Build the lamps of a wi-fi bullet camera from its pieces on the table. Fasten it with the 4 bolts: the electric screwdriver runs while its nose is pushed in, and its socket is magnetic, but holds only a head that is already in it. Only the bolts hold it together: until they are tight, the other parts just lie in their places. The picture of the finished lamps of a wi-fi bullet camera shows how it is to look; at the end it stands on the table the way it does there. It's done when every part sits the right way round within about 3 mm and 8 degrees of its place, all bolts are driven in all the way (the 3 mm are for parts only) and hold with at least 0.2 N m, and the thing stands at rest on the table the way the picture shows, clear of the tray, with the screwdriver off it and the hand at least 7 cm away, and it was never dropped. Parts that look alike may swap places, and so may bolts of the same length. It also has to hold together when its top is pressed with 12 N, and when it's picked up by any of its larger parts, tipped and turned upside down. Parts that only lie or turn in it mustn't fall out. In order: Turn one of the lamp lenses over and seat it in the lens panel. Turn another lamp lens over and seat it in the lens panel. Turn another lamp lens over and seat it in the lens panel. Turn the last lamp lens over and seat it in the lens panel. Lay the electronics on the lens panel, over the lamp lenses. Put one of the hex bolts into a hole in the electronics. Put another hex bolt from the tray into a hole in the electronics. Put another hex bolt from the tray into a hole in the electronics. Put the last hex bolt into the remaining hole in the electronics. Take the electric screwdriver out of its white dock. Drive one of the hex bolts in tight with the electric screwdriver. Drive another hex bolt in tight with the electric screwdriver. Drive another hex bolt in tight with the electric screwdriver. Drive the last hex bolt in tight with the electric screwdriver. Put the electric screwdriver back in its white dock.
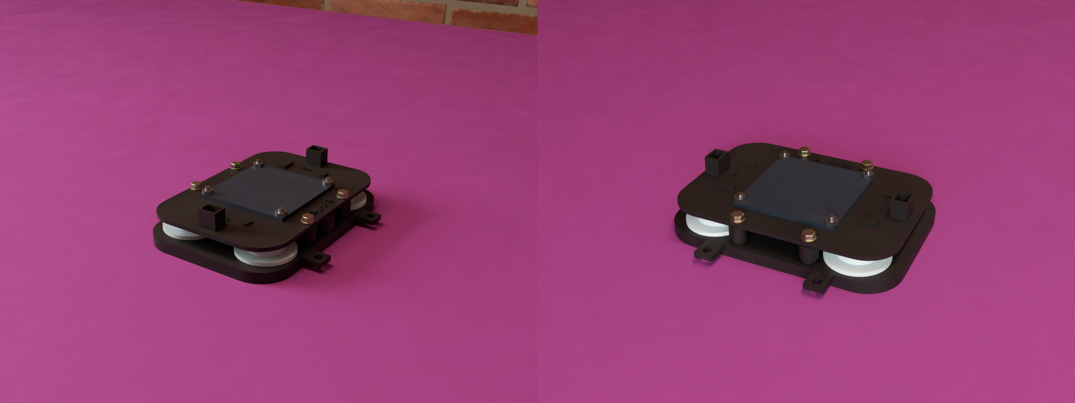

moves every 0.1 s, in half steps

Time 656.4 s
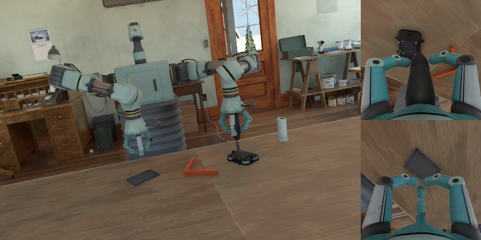C514 R446593521499600499430499429012t500486633i512507633m488507633e383508537 L541586522501600500472500404037t500527631i519478632m477493631e573526585

L502524506502500499500i501500500m498499500
Lm499500500
Li502504500m499497500
L503524508t500501501i503505501m499496501
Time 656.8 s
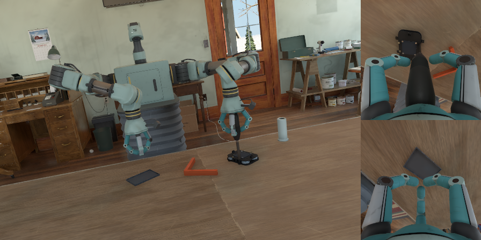C514 R446593521499600499430499429012t500486633i512507633m488507633e383508537 L541586522501600499472500404038t500527631i521480632m476491631e573526585

L505524509i503506500m500495501
L506524511i502504500
L506524511i502503500m500498501
Lt500495500i497504500m504501500
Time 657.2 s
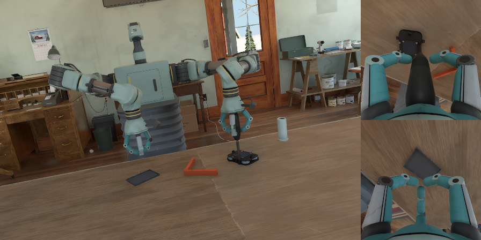C514 R446593521499600499430499429012t500486633i512507633m488507633e383508537 L542586523501600499472500404039t500528632i524486632m476487632e574526585

Lm504501500
Lt500495500m504502500
Lt500502500i501500500m504502500
Lt500499499i496502498m503502498
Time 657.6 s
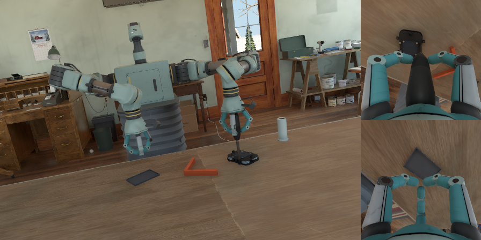C514 R446593521499600499430499429012t500486633i512507633m488507633e383508537 L542586523501600499472500404033t500525633i522487633m480488633e574526586

Lt500495497i491505495m508505495
Lt500491495i486508491m513507491
hold
Lt500492496
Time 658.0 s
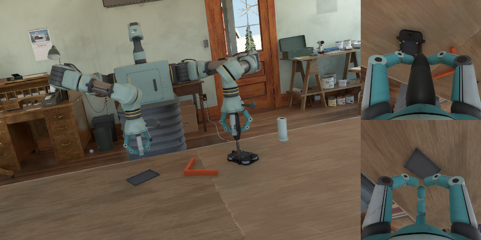C514 R446593521499600499430499429012t500486633i512507633m488507633e383508537 L542586523501600500472500404030t500523631i521488632m480489632e574526586

L502518506i487507492
L502512506
L505504509501500502500
L509500511497500505500
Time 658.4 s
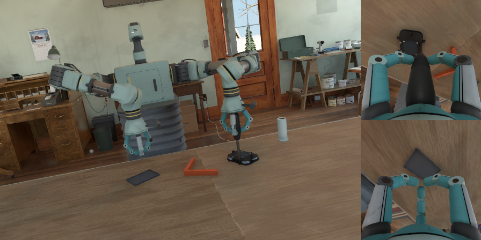C514 R446593521499600500430499429012t500486633i512507633m488507633e383508537 L542586523501600500472500404030t500523632i521488632m480489632e574526586

L516498518491500515500
L525498526484500522500
L533502533478500530500t500492495
L538506536473500534500
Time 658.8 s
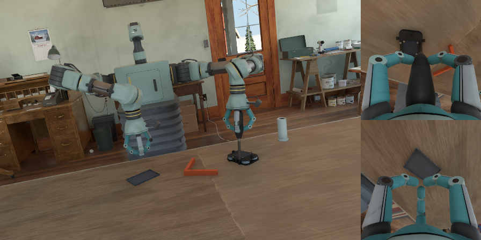C514 R446593521499600500430499429012t500486633i512507633m488507633e383508537 L545586526489599491473488405030t500523632i520489632m480490632e579529594

L541510536473500537500
L542512538471500538500
L541516536473500537500
L536516533475500533500
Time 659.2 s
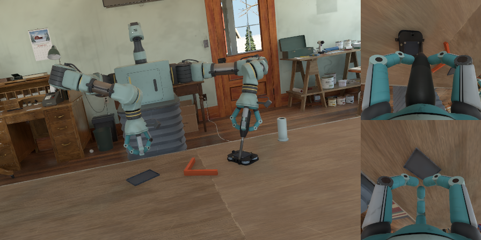C514 R446593521499600500430499429012t500486633i512507633m488507633e383508537 L551587530470592476477469408030t500524632i520489632m480490632e587534611

L528510526481500525500
L519502518
L507486509500500503500
L500472503507500492500
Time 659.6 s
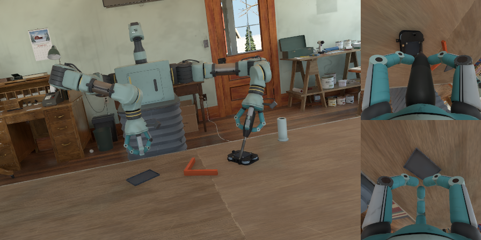C514 R446593521499600500430499429012t500486633i512507633m488507633e383508537 L554588533462588471480462410030t500523632i520489632m480490632e589536619

L497460502512500483500
L497456505519500475500m512506492
L497460510525500467500
L497466510529500462500
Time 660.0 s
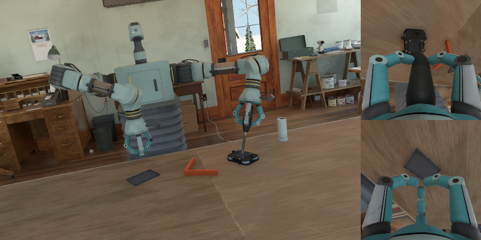C514 R446593521499600500430499429012t500486633i512507633m488507633e383508537 L554583534474594480475474407030t500523632i520489632m480489632e588533615

L500474510531500458500
L499478508532500457500
L499486508529500462500
L498490507524500469500
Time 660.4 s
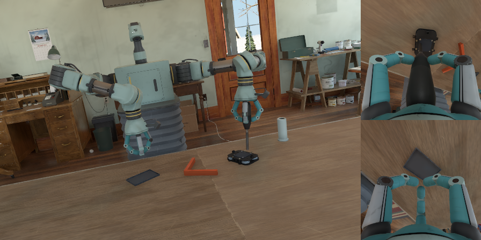C514 R446593521499600500430499429012t500486633i512507633m488507633e383508537 L555580535494600496472494404030t500523632i520489632m480489632e585527604

L499494506515500480500
L498494504509500488500
hold
hold
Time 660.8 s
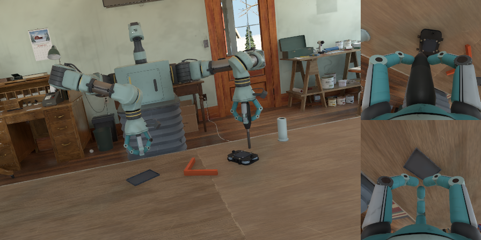C514 R446593521499600500430499429012t500486633i512507633m488507633e383508537 L556580536501600501472501404030t500523632i520489632m480489632e583525600

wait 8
Lm512507492
hold
hold
hold
hold
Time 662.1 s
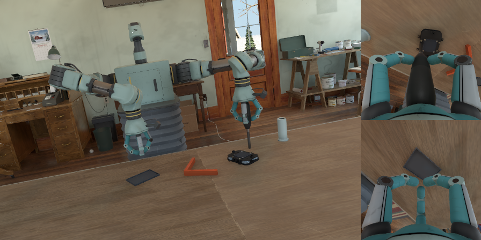C514 R446593521499600500430499429012t500486633i512507633m488507633e383508537 L556580535501600501472501404030t500523632i520489632m480490632e583525600

hold
hold
hold
hold
hold
hold
hold
hold
Lt500492496
hold
hold
hold
hold
hold
hold
hold
hold
hold
hold
hold
hold
hold
Lm513506492
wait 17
Li487506492
hold
hold
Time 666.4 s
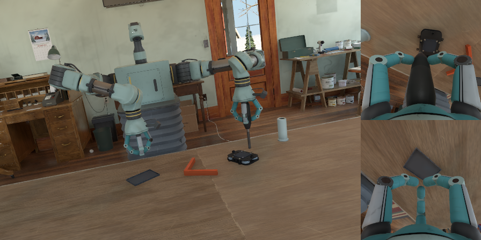C514 R446593521499600500430499429012t500486633i512507633m488507633e383508537 L556580535501600501472501404030t500523632i520488632m480489632e583525600

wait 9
Lm512507491
hold
hold
hold
hold
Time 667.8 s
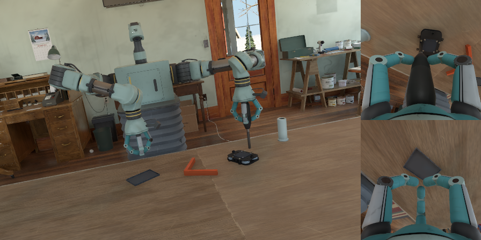C514 R446593521499600500430499429012t500486633i512507633m488507633e383508537 L556580535501600501472501404030t500523632i520488632m480489632e583525600

Lm513507491
hold
hold
hold
hold
hold
hold
hold
hold
Lm513506491
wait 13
Li488507492
hold
hold
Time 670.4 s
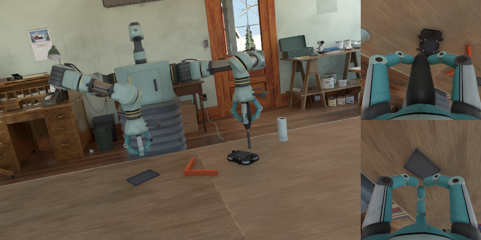C514 R446593521499600500430499429012t500486633i512507633m488507633e383508537 L556580535501600501472501404030t500523632i520489632m480489632e583525600

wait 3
Li487506492m513507491
hold
hold
L500496500
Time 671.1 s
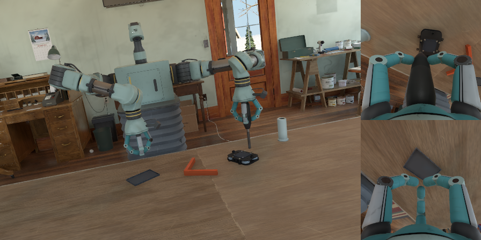C514 R446593521499600500430499429012t500486633i512507633m488507633e383508537 L556580535501600501472501404030t500523632i520488632m480489632e583525600

L502502493
L506508488
L504512489
L502512493
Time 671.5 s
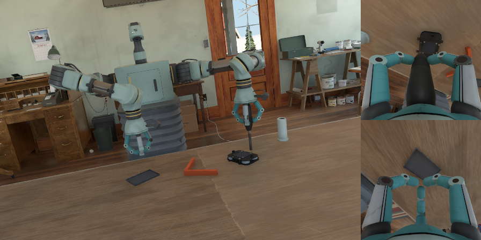C514 R446593521499600500430499429012t500486633i512507633m488507633e383508537 L557582534501600501472501404030t500523632i520488632m480489632e582526599

L500510497
L500510500
L498510501
L497512502
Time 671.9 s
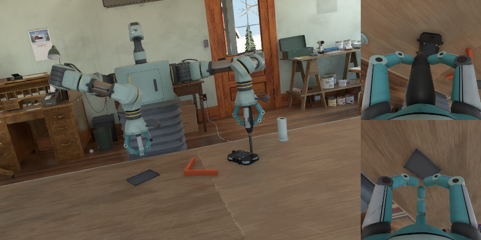C514 R446593521499600500430499429012t500486633i512507633m488507633e383508537 L557584533501600501472501404030t500523632i520488632m480489632e582527599

L497518502
L498526501
L498532501t500493496
L500534503
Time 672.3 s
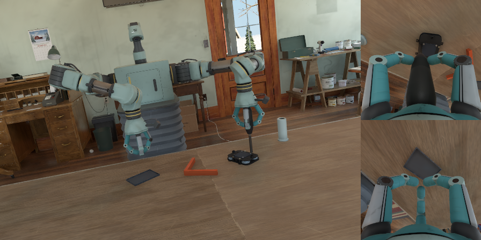C514 R446593522499600499430499429012t500486633i512507633m488507633e383508537 L556585533501600500472501404030t500523631i520488632m480489632e582528599

L500534503t500493496m512506493
hold
Li488507493
hold
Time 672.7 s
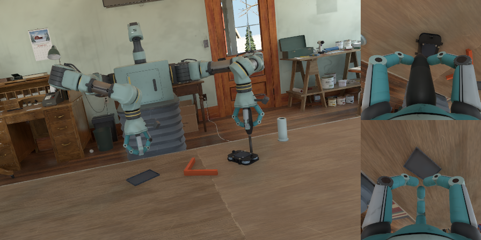C514 R446593522500600499430499429012t500486633i512507633m488507633e383508537 L556586533502600500472501404030t500522631i520488632m480489632e582528598

hold
hold
hold
hold
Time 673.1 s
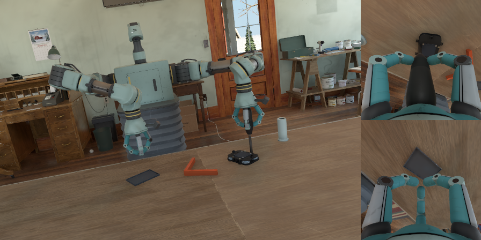C514 R446593522500600499430499429012t500486633i512507633m488507633e383508537 L556586533502600500472501404030t500522631i520488632m480489632e582528598

hold
hold
hold
hold
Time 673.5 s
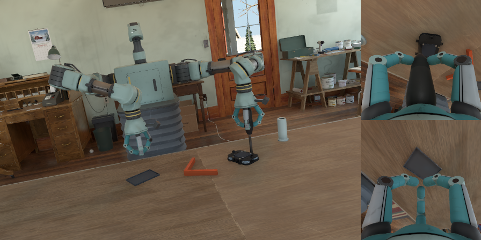C514 R446593522500600499430499429012t500486633i512507633m488507633e383508537 L556586533502600500472501404030t500522631i520488632m480489632e582528598

hold
hold
hold
hold
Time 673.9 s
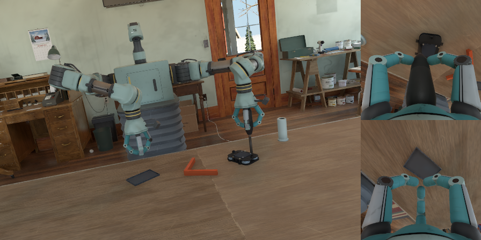C514 R446593522500600499430499429012t500486633i512507633m488507633e383508537 L556586533502600500472501404030t500522631i520488632m480489632e582528598

hold
hold
hold
hold
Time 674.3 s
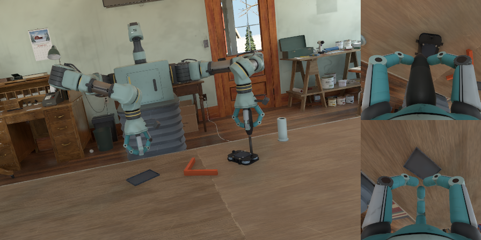C514 R446593522500600499430499429012t500486633i512507633m488507633e383508537 L556586533502600500472501404030t500522631i520488632m480489632e582528598

hold
hold
hold
hold
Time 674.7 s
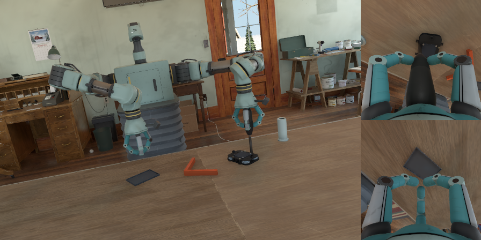C514 R446593522500600499430499429012t500486633i512507633m488507633e383508537 L556586533502600500472501404030t500522631i518484631m479492631e582528598

hold
hold
hold
hold
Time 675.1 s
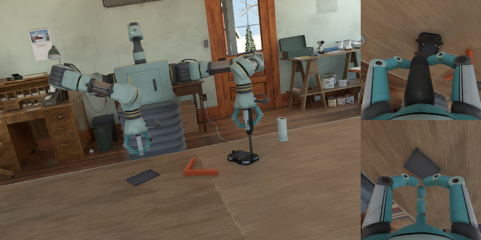C514 R446593522500600499430499429012t500486633i512507633m488507633e383508537 L556586533501600501473501404029t500521631i515479631m480496630e582528598

hold
hold
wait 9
L505528503t500496498i495510497m507501497
Lt500499500i499502500m501500500
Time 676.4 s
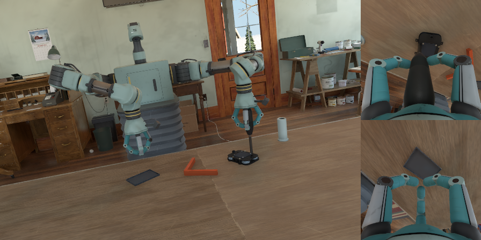C514 R446593522500600499430499429012t500486633i512507633m488507633e383508537 L556586533501600501472501404029t500521631i515479631m481496630e582528598

Lt500501500i501500500m499499500
Lt500503500i502499500m498498500
Lt500504500i504499500m498498500
Lt500504500m498498500
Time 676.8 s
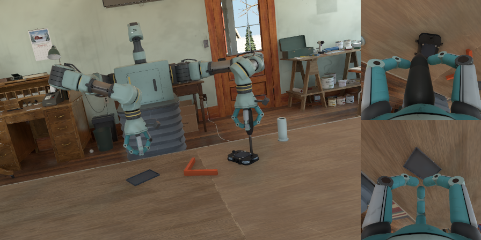C514 R446593521500600499430499429012t500486633i512507633m488507633e383508537 L556586533501600500472500404033t500524631i516477631m478495630e582528598

Lt500502500i503500500
Li500501500
hold
Li500501500m499498500
Lt500501501i503504501m499496501
L503528510i504506501m499495501
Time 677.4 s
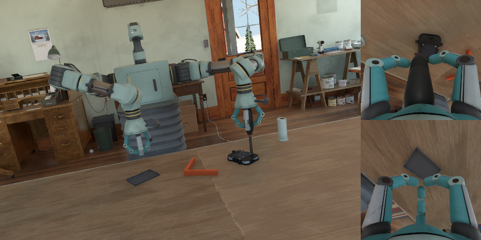C514 R446593521500600499430499429012t500486633i512507633m488507633e383508537 L556586533501600499472500404037t500526631i518478631m476493631e582528598

L503528513i504505501m500496501
hold
Lt500495501i498506501m504500501
Li498505501
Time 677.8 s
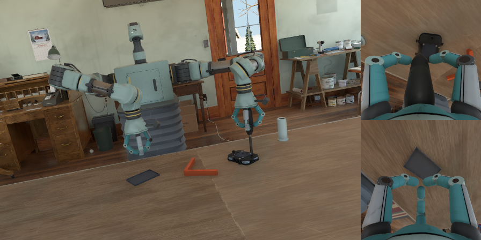C514 R446593522500600499430499429012t500486633i512507633m488507633e383508537 L556586533502600499472500404037t500526632i522484632m476488632e582528599

Lm504501501
Lt500499500i502501500m504502500
L502524506t500500499i498503498m502500499
L503516508t500496497i492506495m507503496
L502508509t500492495i487509492m511506492
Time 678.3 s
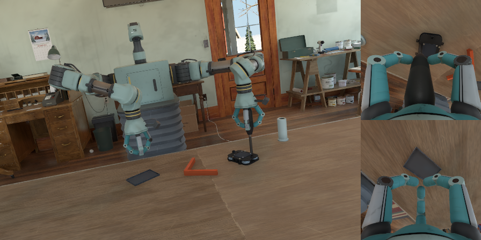C514 R446593521499600499430499429012t500486633i512507633m488507633e383508537 L557586534502600500472500404031t500523632i521487632m480489632e582528599

L500502510499500498500t500491495i485509491m513507491
L494498515493500495500
L484496522485500487500m512506492
L476496531477500480500
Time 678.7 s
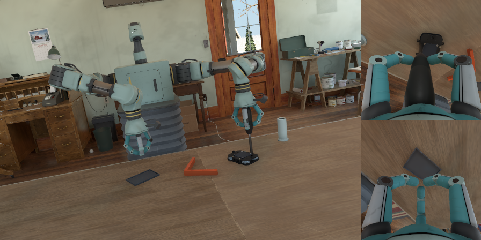C514 R446593521499600500430499429012t500486633i512507633m488507633e383508537 L556586535504600497472498404030t500523632i520487632m480490632e583528601

L470502539470500475500i487508492
L466506544466498473500
L465510546462500471500
L466512544462500471500i487509491
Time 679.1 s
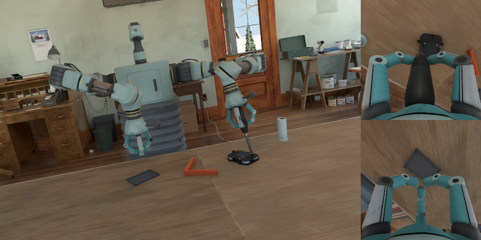C514 R446593521499600500430499429012t500486633i512507633m488507633e383508537 L552586540519595477471484406030t500523632i520487633m481490632e586529607

L466516541465500471500
L471514538469500476500
L477508528476500483500
L485496520488500491500m512505493
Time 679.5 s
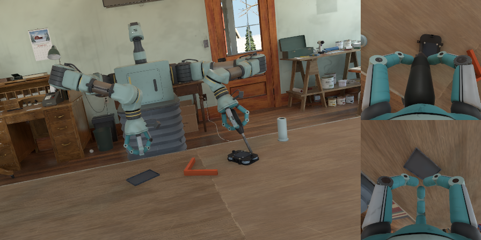C514 R446593521499600500430499429012t500486633i512507633m488507633e383508537 L548588545531587462468472410030t500523632i520488633m481490632e587531609

L492480509500500500500
L500464500511500507500
L514452492518500514500
L526450485526500520500
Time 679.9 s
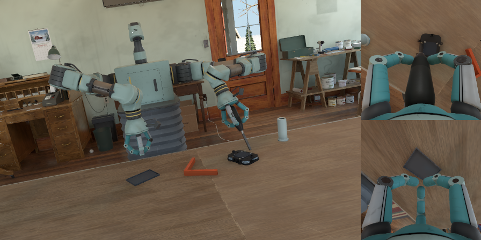C514 R446593521499600500430499429012t500486633i512507633m488507633e383508537 L549584545528590467469476408030t500523632i520488633m481490632e587530609

L540456476533500525500e500472503
Re506498501 L547464473537500527500
L552474469539500530500
L549478469536500530500
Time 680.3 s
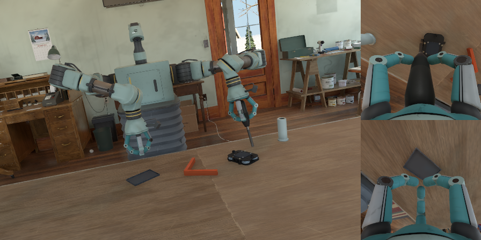C514 R446593521499600499430499429012t500486633i512507633m488507633e383507537 L556580541514598486471490405030t500523632i520488633m481490632e586526609

L545484473533500530500
L536488477526500523500
L523492487517500515500
hold
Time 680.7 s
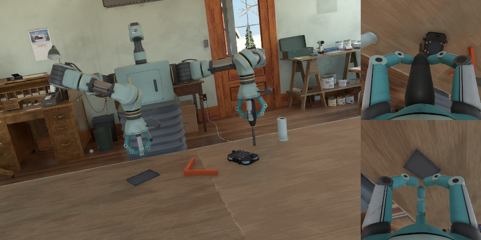C514 R446593521499600500430499429012t500486633i512507633m488507633e383507537 L562579538501600499472500404030t500523632i520488633m481490632e585524605

hold
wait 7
Lm512505493
hold
hold
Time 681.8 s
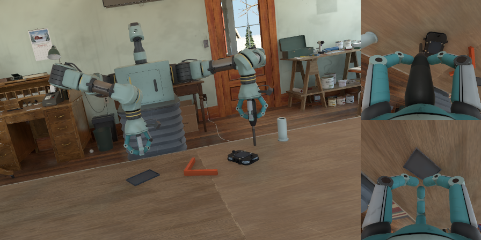C514 R446593521499600500430499429012t500486633i512507633m488507633e383507537 L562579538501600500472500404030t500523632i521488633m481490632e585524605

hold
hold
hold
Li487509490
hold
hold
hold
hold
hold
hold
Lt500491494
hold
hold
hold
hold
hold
hold
hold
hold
hold
hold
hold
hold
hold
hold
hold
hold
Lt500491495
hold
hold
hold
hold
hold
hold
Lm511505493
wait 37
Lm511506494
hold
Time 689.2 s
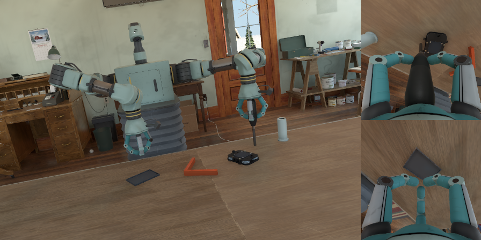C514 R446593521499600500430499429012t500486633i512507633m488507633e383507537 L562579538501600500472500404030t500523632i521488633m481490632e585524605

hold
Li486509489
hold
Lm511505493
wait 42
Li487510489
hold
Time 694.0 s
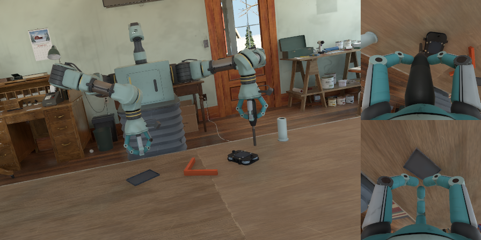C514 R446593521499600500430499429012t500486633i512507633m488507633e383507537 L562579538501600500472500404029t500523632i521488633m481490632e585524605

hold
hold
hold
hold
hold
hold
Li486509489
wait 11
L505490509
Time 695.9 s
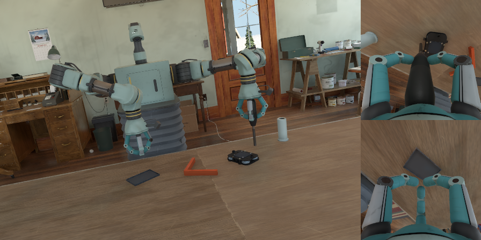C514 R446593521499600500430499429012t500486633i512507633m488507633e383507537 L562579538501600500472500404029t500523632i521488633m481490632e585524605

L518482519502500499500
L540468538
L560456554
L576446568
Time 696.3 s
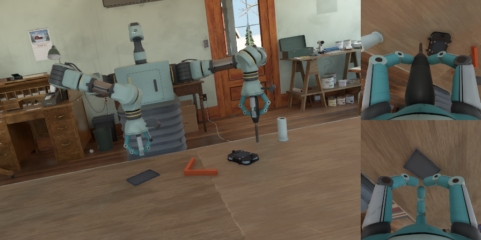C514 R446593521499600500430499429012t500486633i512507633m488507633e383507537 L567576542501600501472501404029t500523632i521488633m481490632e586523609

L588440576499500498500
L593434580
L594430581
L594432581
